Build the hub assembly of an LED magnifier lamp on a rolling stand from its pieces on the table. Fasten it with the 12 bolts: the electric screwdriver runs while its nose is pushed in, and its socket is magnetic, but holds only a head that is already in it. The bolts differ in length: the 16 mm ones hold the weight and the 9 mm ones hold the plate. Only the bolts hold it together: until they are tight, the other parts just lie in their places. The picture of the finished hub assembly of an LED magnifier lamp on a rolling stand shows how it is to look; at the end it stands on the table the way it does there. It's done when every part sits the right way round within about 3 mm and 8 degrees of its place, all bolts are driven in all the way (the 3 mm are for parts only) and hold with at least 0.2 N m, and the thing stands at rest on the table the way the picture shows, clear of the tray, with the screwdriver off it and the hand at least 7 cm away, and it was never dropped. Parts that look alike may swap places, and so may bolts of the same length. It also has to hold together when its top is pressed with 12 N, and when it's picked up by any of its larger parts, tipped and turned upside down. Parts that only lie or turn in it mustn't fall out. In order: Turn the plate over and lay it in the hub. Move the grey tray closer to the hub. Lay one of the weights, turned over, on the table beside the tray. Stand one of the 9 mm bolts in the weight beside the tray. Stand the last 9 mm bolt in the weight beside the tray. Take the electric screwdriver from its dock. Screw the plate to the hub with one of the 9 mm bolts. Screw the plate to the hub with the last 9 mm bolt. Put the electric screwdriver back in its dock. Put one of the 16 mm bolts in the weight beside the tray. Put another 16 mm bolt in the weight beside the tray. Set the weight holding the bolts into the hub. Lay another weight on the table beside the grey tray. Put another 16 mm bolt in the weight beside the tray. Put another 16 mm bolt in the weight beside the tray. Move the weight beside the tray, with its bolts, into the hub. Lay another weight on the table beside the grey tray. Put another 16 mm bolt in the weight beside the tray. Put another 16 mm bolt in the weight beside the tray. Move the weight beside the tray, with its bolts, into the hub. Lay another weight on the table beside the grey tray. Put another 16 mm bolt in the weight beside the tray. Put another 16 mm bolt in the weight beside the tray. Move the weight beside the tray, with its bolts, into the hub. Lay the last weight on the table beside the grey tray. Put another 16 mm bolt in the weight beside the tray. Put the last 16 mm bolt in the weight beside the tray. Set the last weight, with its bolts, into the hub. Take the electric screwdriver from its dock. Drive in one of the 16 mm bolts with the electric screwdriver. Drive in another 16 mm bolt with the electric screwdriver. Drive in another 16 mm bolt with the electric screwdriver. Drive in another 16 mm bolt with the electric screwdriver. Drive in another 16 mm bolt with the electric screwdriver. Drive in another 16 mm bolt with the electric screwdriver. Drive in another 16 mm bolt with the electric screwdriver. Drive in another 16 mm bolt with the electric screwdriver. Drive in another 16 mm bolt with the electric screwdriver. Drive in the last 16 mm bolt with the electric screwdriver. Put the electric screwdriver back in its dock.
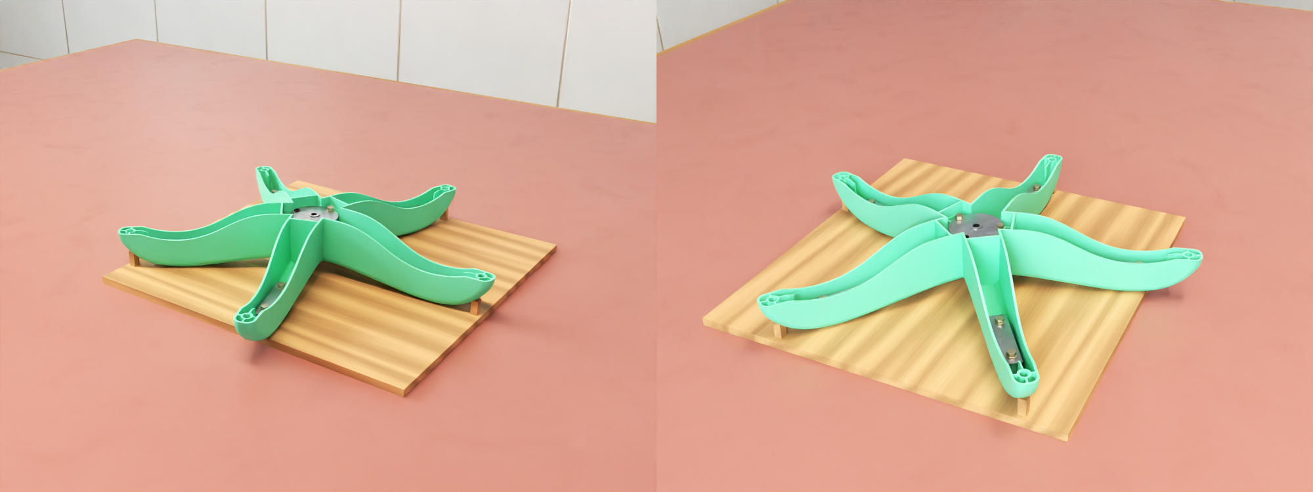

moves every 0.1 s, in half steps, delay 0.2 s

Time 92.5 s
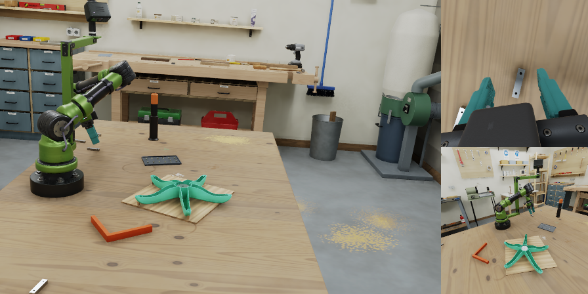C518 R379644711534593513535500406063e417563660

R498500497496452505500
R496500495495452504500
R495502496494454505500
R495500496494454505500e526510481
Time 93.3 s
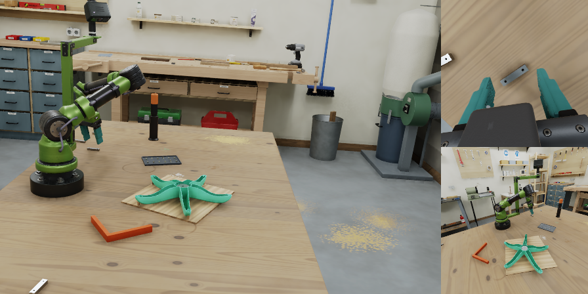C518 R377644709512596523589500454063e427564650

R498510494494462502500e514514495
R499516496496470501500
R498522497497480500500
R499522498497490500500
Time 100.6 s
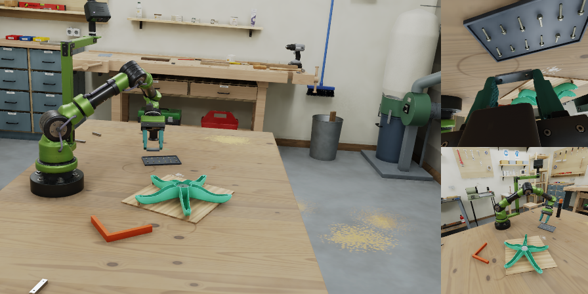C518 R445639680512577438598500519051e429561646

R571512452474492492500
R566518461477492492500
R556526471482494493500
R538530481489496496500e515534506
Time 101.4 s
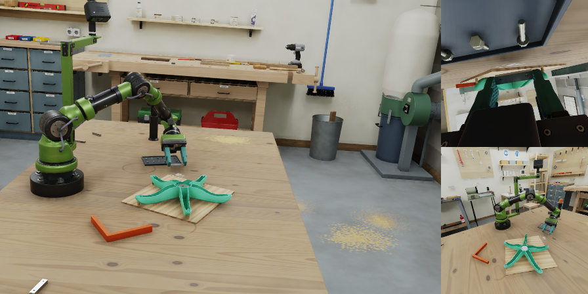C518 R469647663525553419596500529051e431572651

R498504501
hold
hold
hold
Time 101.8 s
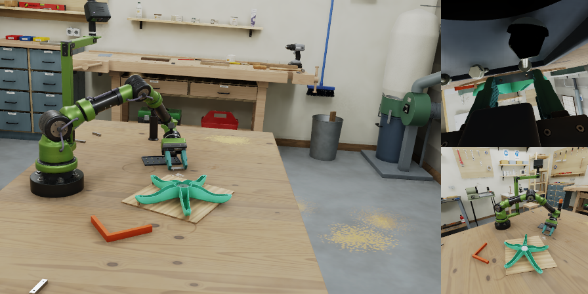C518 R470650663525553419595500530051e432574651

hold
hold
hold
R500500500500500500514
R500500500500500500511
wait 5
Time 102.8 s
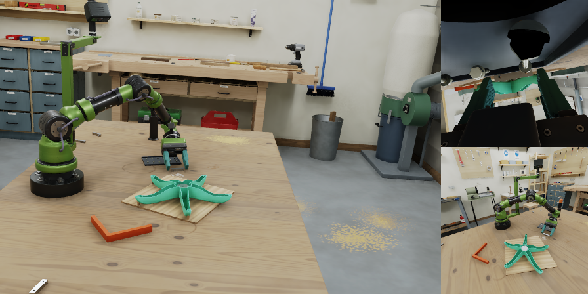C518 R470650663525553419596500530062e432574651

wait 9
R500496500
R500492500503500500500
R502488499510500503500
R502488499518500507500
R500494497530502510500
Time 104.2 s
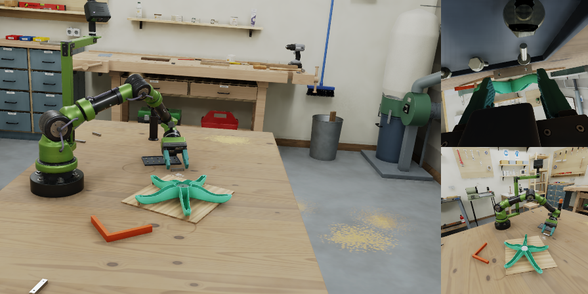C518 R470649663525554420595500530062e432573651

R500500497538502511500
R503502498542500513500e530472410
R502504499546500515500
R502504499549500516500
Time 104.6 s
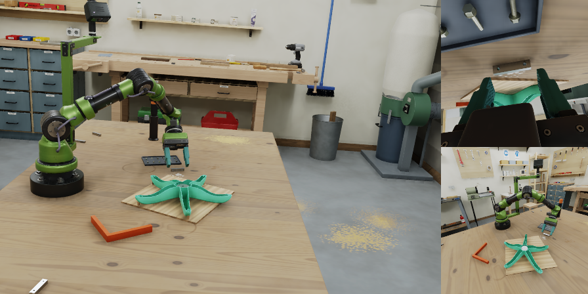C518 R470648663520574435596500529062e436566639

R499504498549500516500
R499504498548500514500
R500504500548500514500e512512396
R500502500549500516500
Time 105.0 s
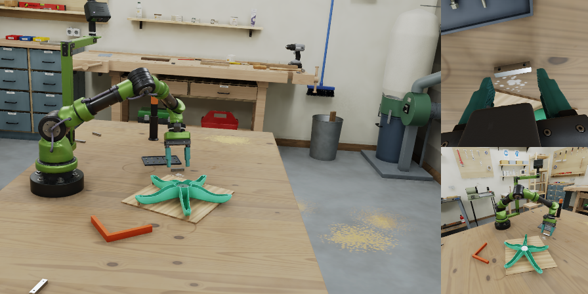C518 R470649662510594467596500530062e441562617

R500502500546500515500
R500500503542500513500
R500500503536500511500
R500500500526500508500
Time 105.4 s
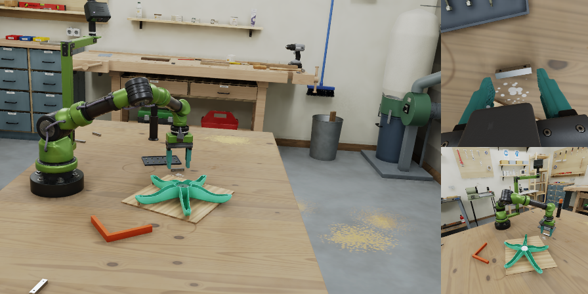C518 R470649662500600502596500529062e442566595

R502500499516500505500
R500500500
hold
hold
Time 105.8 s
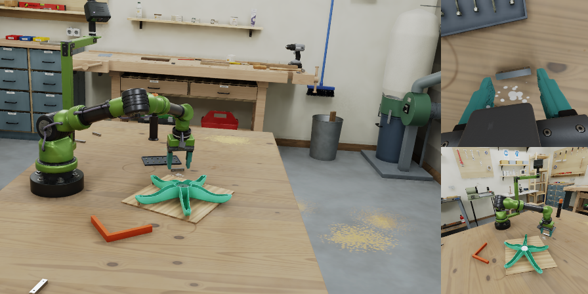C518 R470649662494598520596499529062e442571583

hold
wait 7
R498504501e503508498
R498508501
R497512500
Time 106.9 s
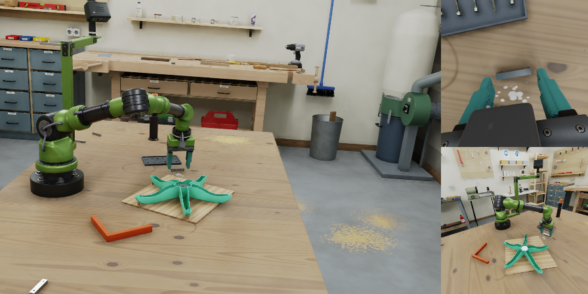C518 R470649662494598520596500529062e442571583

R497516500
R500514500
R501508502
R501504502
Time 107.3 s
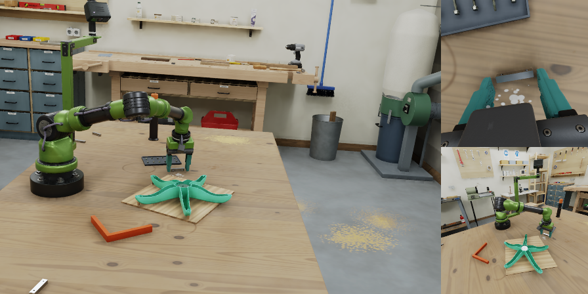C518 R469652662494598520596500529062e443573583

hold
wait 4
R500500500500500500460
R500500500500500500460
R500500500500500500460
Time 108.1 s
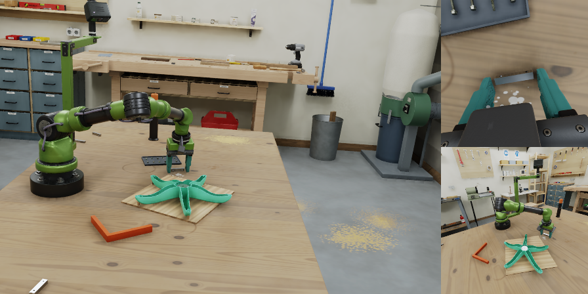C518 R470653663494598520596500529062e443574583

R500500500500500500460
R500500500500500500490
R500500500500500500490
R500500500500500500490
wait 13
R502498499
R502494499497500500500
R500488500490500497500
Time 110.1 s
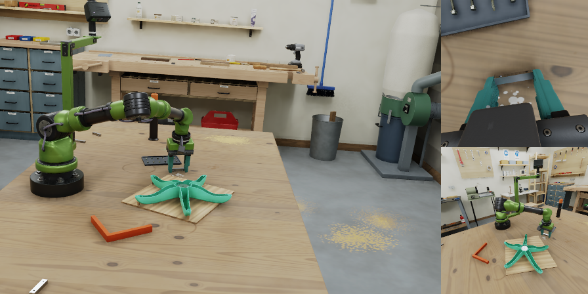C518 R470653663494598520596500529051e443574583

R500486500481500494500
R499490498471500492500
R499494498462500489500
R502496499455500486500e498470591
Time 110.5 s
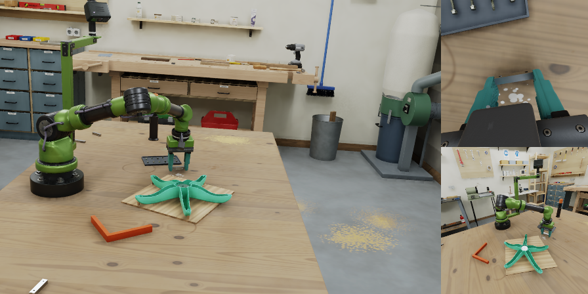C518 R470651662497600509596500529051e443568591

R502496499451500484500
R500498497451500484500
R500496500451500484500
R500494500451500484500
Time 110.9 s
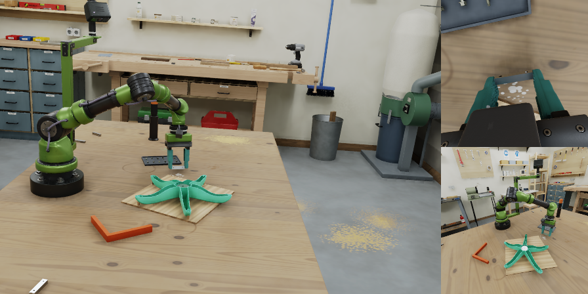C518 R470650662506598479596500529051e442563607

R500494500451500484500
R501494502452500486500e479526596
R500496503454500485500
R498500501458500487500
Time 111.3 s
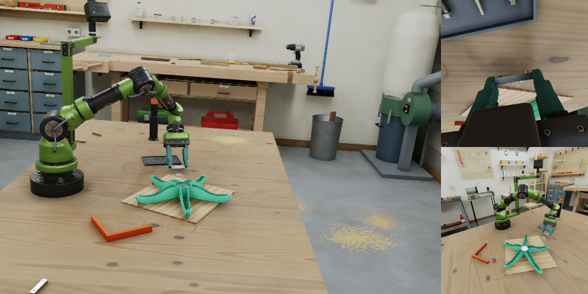C518 R470649662518579441596500529051e437565635

R500502503464498489500
R500506503477498492500
R500508503488500497500
R500508500494500499500
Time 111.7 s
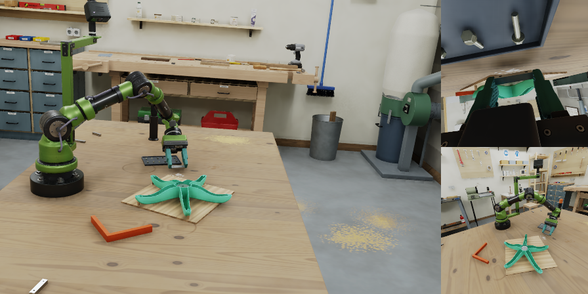C518 R470649663524558422596500529051e433570648

R500506500499500498500
R500504500
hold
hold
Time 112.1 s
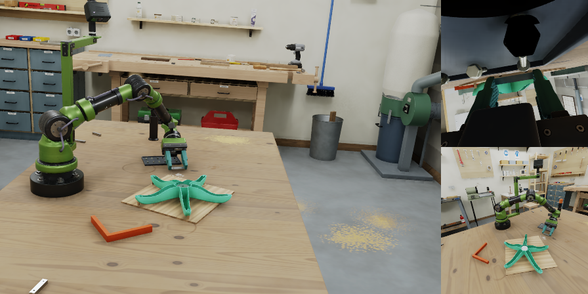C518 R470650663525553419596500529051e431573652

hold
hold
hold
R500500500500500500514
R500500500500500500511
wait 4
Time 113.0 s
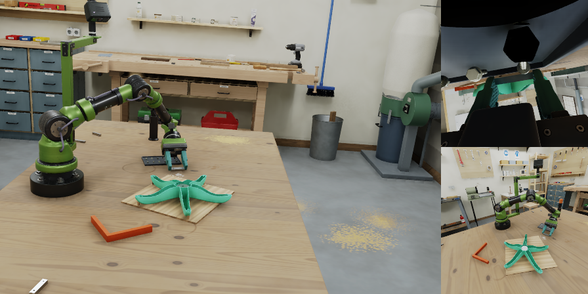C518 R470650663525553419596500529057e432574652

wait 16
R500498500
R500492500
R498482501501500502500
R498474504504500502532
R493468508512500503500
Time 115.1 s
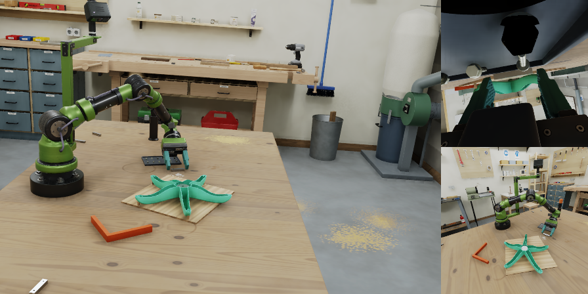C518 R470650663525553419596500529062e431573652

R484466515522500506500
R480468523530500510500e508458454
R473472530537500512500
R471476534542500513500
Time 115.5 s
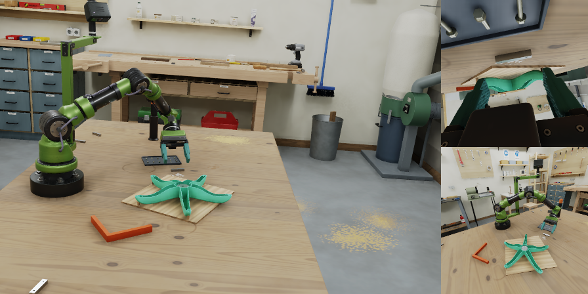C518 R468643665524561424596500529085e431566647

R469478536542500513500
R469480536542502513500
R469480536544502515500e515484434
R468478537545500514500
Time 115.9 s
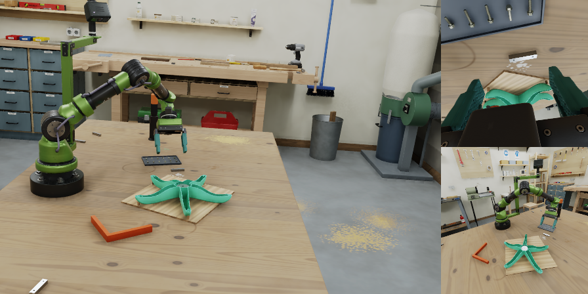C518 R461637673516585450595500530094e433556631

R468478537545500514500
R471482534540500513500
R476486531534500512500
R481488524527500510500
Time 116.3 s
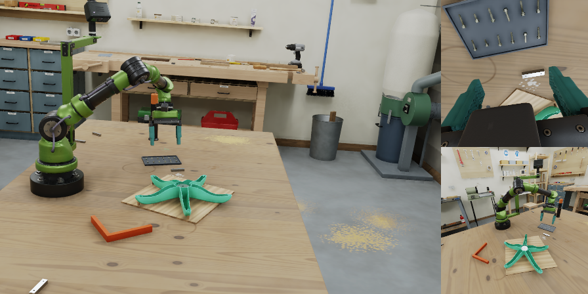C518 R454633680507597478596499529094e435554620

R488492514518500507500e510510473
R493496508510500503500
hold
hold
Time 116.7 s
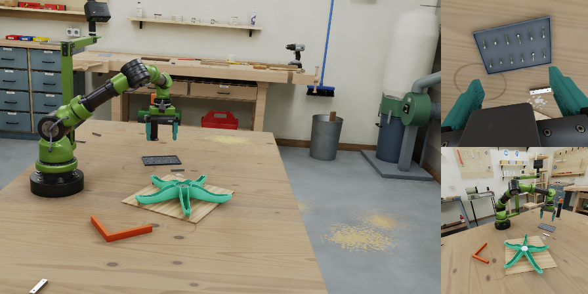C518 R450630685500600498596500529094e437555612

hold
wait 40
Re494494502
Re480474510
Re466458518
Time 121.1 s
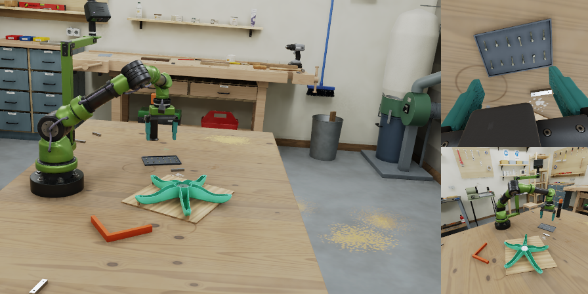C518 R450630686500600500596500529094e437555611

Re460456523
R500500500e459458526
Re458462527
Re459468528
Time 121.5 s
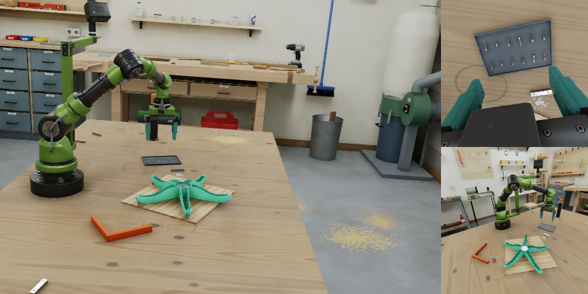C518 R450630686500600500596500529094e431548614

Re460472527
Re462476529
Re462480529
Re464482529
